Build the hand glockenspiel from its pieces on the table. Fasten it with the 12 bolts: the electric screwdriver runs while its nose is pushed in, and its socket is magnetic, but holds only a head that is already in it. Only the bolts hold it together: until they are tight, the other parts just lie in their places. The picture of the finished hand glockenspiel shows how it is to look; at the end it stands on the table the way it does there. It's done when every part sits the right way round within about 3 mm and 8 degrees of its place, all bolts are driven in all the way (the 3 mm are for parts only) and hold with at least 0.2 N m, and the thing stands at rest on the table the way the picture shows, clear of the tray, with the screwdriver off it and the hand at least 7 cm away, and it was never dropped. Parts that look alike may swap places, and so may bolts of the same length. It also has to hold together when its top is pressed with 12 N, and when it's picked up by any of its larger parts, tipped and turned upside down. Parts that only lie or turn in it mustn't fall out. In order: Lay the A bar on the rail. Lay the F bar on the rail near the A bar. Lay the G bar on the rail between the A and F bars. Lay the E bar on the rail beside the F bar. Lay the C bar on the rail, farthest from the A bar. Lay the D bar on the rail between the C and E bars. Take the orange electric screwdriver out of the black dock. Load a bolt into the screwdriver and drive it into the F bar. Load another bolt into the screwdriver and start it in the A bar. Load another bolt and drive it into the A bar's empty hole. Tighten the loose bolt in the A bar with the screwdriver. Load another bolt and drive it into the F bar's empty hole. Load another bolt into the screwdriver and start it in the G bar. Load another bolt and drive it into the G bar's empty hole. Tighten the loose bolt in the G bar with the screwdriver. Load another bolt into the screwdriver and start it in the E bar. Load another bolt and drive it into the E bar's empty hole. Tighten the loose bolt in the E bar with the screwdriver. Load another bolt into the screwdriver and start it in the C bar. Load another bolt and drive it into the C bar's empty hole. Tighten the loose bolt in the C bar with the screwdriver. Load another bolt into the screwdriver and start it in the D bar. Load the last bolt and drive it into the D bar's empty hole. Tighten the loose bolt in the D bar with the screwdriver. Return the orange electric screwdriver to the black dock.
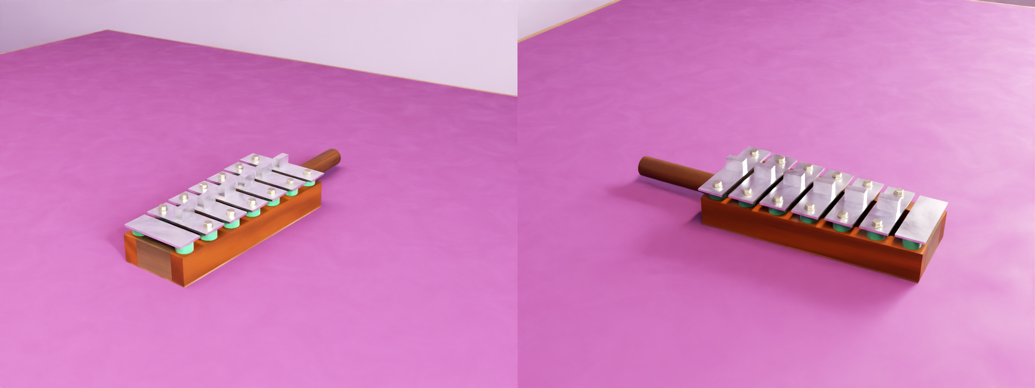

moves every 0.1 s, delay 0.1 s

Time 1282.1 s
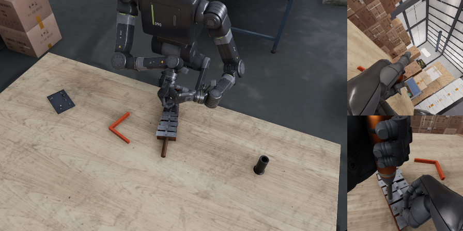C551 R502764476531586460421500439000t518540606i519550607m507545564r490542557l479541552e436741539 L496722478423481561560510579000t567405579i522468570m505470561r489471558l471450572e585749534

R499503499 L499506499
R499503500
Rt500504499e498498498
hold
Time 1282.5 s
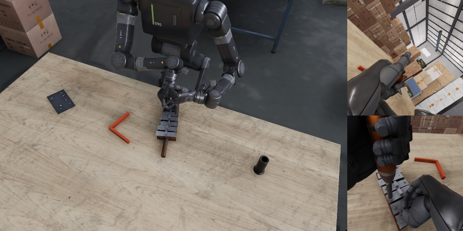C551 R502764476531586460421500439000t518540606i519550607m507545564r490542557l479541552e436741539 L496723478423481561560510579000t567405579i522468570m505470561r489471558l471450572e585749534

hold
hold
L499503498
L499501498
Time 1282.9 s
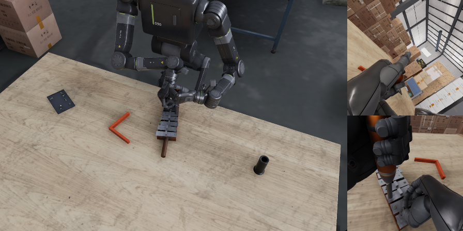C551 R502764476531586460421500438000t518541606i519551607m507545564r490542557l479541552e435741539 L496723478423481561560510579000t567405579i522468570m505470561r489471558l471450572e585749534

L499499498
L499498498
L499498498
hold
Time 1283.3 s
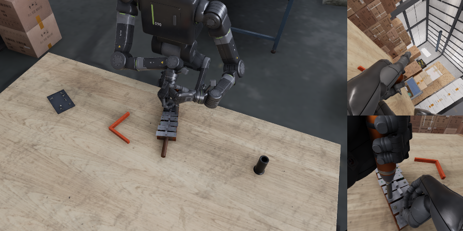C551 R502764476531586460421500438000t518541606i519551607m507545564r490542557l479541552e435741539 L496722478423481561560509579000t567405579i522468570m505470561r489471558l471450572e585749534

hold
hold
hold
hold
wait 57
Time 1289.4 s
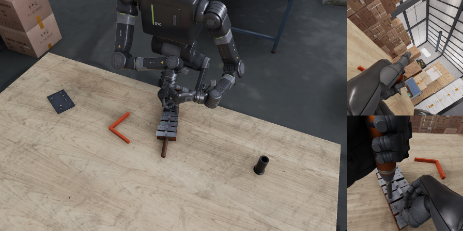C551 R502764476531586460421500438000t518540606i519551607m507545564r490542557l479541552e435741539 L496722478423480561560509579000t567405579i522468570m505470561r489471558l471450572e585749534

hold
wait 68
L499498500
L499495500
L499491500
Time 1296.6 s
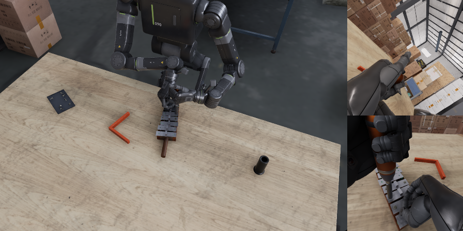C551 R502764476531586460421500438000t518541606i519551607m507545564r490542557l479541552e435741539 L496722478423480560560509579000t567405579i522468570m505470561r489471558l471450572e585749534

L499487500
L499488500e506496495
L499491500
L499494500
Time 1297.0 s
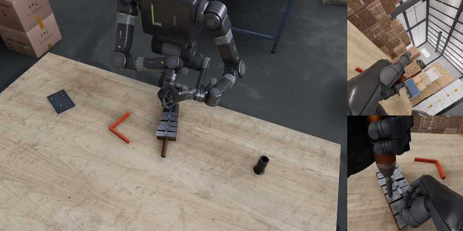C551 R502764476531586460421500438000t518540606i519551607m507545564r490542557l479541552e435741539 L497718478423480560560509579000t567405579i522468570m505470561r489471558l471450572e587748533

hold
L499499499
hold
hold
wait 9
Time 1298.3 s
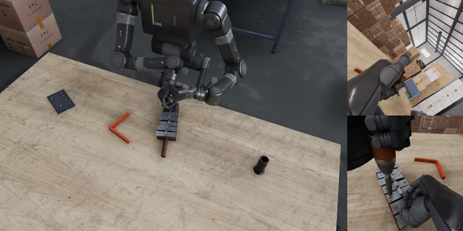C551 R502764476531586460421500438000t518541606i519551607m507545564r490542557l479541552e435741539 L497717478423480560560509579000t567405579i522468570m505470561r489471558l471450572e587748532

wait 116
R499501500
R499498500
R494493500
R487488500501501501500t500503498i501497498
R475487502502502502500t500502498i500498498m500500501r500500501l500500501
R463491504503504502500t500497499i500504500m500500502r500500503
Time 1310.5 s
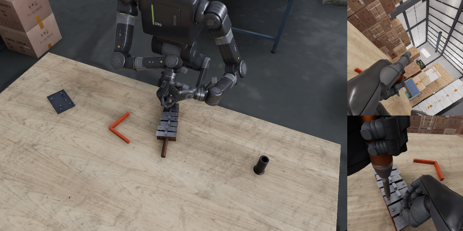C551 R499761476530587461421500439000t518541606i520551607m507545564r490542557l479541552e432740539 L497717477423480560560509580000t567405579i522468570m505470561r489471558l471450572e587748532

R453494504504506502500t500493502i499509501m500500505r500499504l501498505e470497507
R447496505505506503500t500492502i499510501m499499508r500498507l500499504
R445497505505506503500t500494501m499499508e465493511
R442498504505507503500t500497499l500500502
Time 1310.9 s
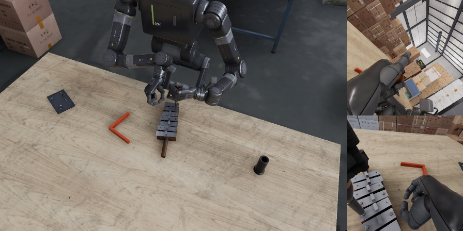C551 R479759478524590464416501445003t518534607i519560608m506544571r490540563l479540557e419738543 L496717477423480560560509580000t567405579i522468570m505470561r489471558l471450572e587748532

R442498503505507503500m500500502
R443498503506507503500r500500501l500500502e467490514
R442499503506507504500
R441499502505506504500l500500501
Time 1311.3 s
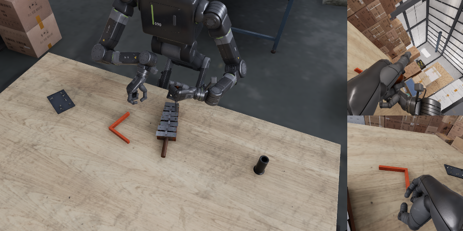C551 R456759480517593469411501454005t518532606i518561608m506543574r490540566l479540559e405734550 L497717477423480560560509580000t567405579i522468570m505470561r489471558l471450572e587748533

R441501503505506503500e468486520
R441502505505507503500
R442502505505507503500
R444503504505507503500
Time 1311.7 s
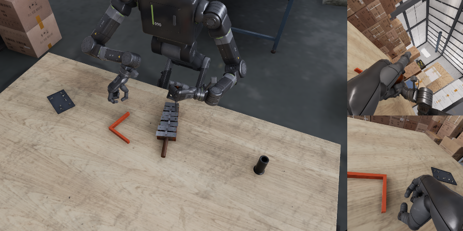C551 R431759482510596474408500462005t518532606i518561608m506543574r490540566l479540559e393729558 L496717477423480560560509580000t567405579i522468570m505470561r489471558l471450572e587748533

R444503503505507504500e478484516
R442503503506507504500
R441503502506506503500
R441504502505506503500
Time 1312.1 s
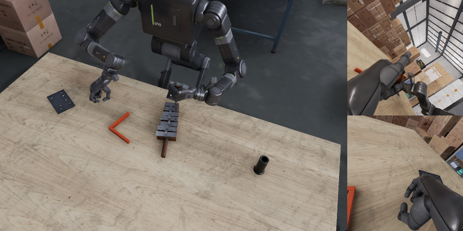C551 R408761483504598481404498471005t518532606i518561608m506543574r490540566l479540559e385723565 L496717477423480560560509580000t567405579i522468570m505470561r489471558l471450572e587748533

R440504502505507504500e485485512
R439505502505507504500
R441506503505507503500
R444507504505507503500
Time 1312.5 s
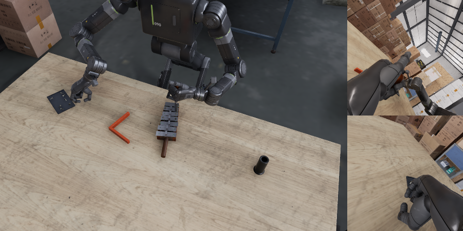C551 R383764484498599489402496479005t518532606i518561608m506543574r490540566l479540559e380718569 L496717477423480560560509580000t567405579i522468570m505470561r489471558l471450572e587748532

R449509504505506504500
R451512504505506504500e497494500
R461515504504505503500
R472518503503504502500
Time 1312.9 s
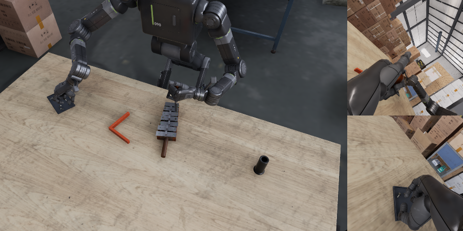C551 R362768486493600497401493488005t518532606i518561608m506543574r490540566l479540559e379716569 L496717477423480560560509580000t567405579i522468570m505470561r489471558l471450572e587748532

R485516501
R494510501500501501500
R499504500
hold
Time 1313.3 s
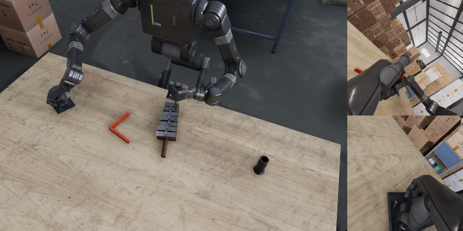C551 R356774487492600499401492490005t518532606i518561608m506543574r490540566l479540559e380717569 L496717477423480560560509580000t567405579i522468570m505470561r489471558l471450572e587748533

hold
hold
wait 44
R500500501
R500501502
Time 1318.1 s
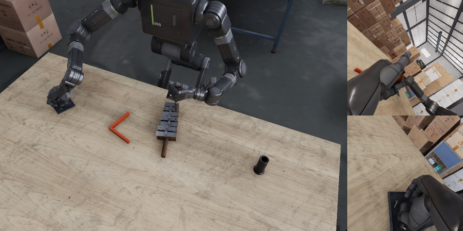C551 R356774487492600498401492490005t518532606i518561608m506543574r490540566l479540559e380717569 L496717477423480560560509580000t567405579i522468570m505470561r489471558l471450572e587748533

R500503502
R500504502
R500504501
R500502501
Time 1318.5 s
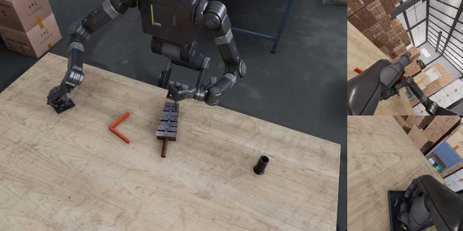C551 R356776488492600498401492490005t518532606i518561608m506543574r490540566l479540559e380718569 L496717477423480560560509580000t567405579i522468570m505470561r489471558l471450572e587748533

hold
Rt500501500i500499500
Rt500505500i500495500
hold
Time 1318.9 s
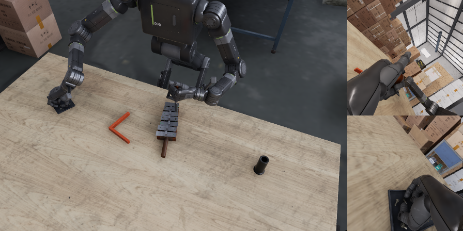C551 R356776488492600498401492490003t518534606i518560608m506543574r490540566l479540559e380718569 L496717477423480560560509580000t567405579i522468570m505470561r489471558l471450572e587748533

Ri501495500
Ri501495500
Ri501495500
Rt500501500i500495499
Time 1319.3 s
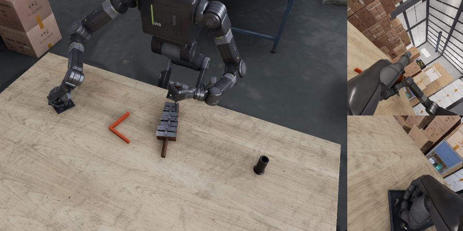C551 R356776488492600498401492490000t518537606i519553608m506543574r490540566l479540559e380718569 L496717477423480560560509580000t567405579i522468570m505470561r489471558l471450572e587748533

Rt500502500
Rt500504500
Rt500501499
Rt500503498i501496498m500500497r500500497l500500498
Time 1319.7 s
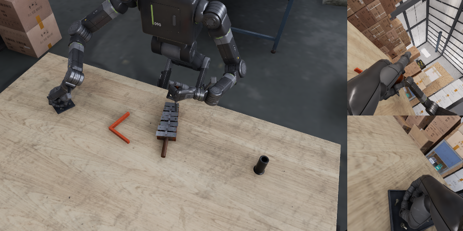C551 R356776488492600498401492490000t518539607i519553608m506543574r490540566l479540559e380718569 L496717477423480560560509580000t567405579i522468570m505470561r489471558l471450572e587748533

Ri501495497
Rm500500497r500500497l501500497
Rm500500497r500500497
Rt500504498m500500497r500500497l501501498
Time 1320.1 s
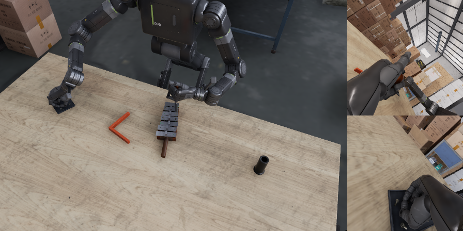C551 R356776488492600498401492490000t518538606i519552608m506544570r490540563l479540556e380718569 L496717477423480560560509580000t567405579i522468570m505470561r489471558l471450572e587748533

R501498500m500500497r500500497l500500498
R501496500m500500497r500500497l500500498
R501494500m500500497r500501498l500500498
R500493500r500501498l500501498
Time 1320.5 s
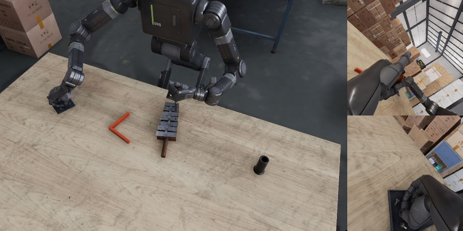C551 R356775488492600498401492490000t518538606i519552608m506544567r490540559l479540554e380717569 L496717477423480560560509580000t567405579i522468570m505470561r489471558l471450572e587748533

R500493500m500501498
R500494500r500501499l500501499
R500496500
Rr500501499
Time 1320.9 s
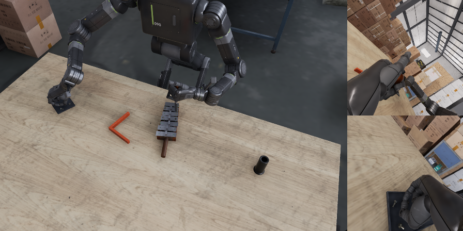C551 R356773487492600498401492490000t518538606i519552608m506545565r490541558l478541552e380717569 L496717477423480560560509580000t567405579i522468570m505470561r489471558l471450572e587748533

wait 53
Ri501495497
hold
hold
hold
hold
hold
hold
R500498501500502500500
R499496504500504500500
R496494508500508500500
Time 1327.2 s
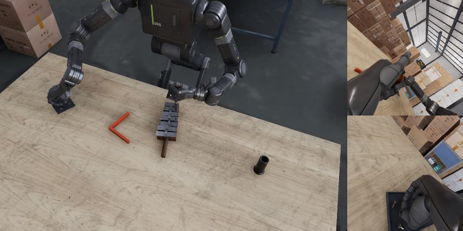C551 R356773488492600499401492492000t518538606i519552608m506545565r490542557l478541552e380717569 L496717477423480560560509580000t567405579i522468570m505470561r489471558l471450572e587748533

R493494514500513500500
R492494518500518500500e499498499
R492495520501520500500
R492494520501520500500
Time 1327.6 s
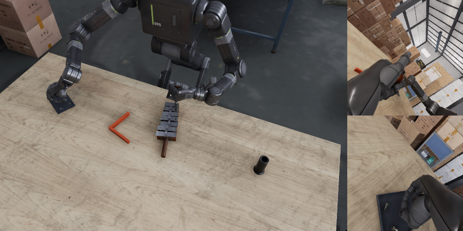C551 R353771494492600500401492512000t518538606i519552608m506545565r490542557l478541552e379716569 L496717477423480560560509579000t567405579i522468570m505470561r489471558l471450572e587748533

R493495519500519500500
R494497516500517500500
R495501513501514500500
R497506508501509500500
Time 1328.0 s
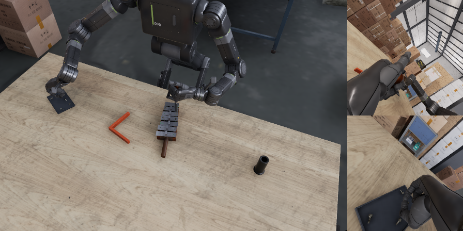C551 R350769501492600502407492536000t518538606i519552608m506545565r490542557l478541552e380717569 L496717477423480560560509580000t567405579i522468570m505470561r489471558l471450572e587748533

R499510504
R500511501
R500510501
R500508500
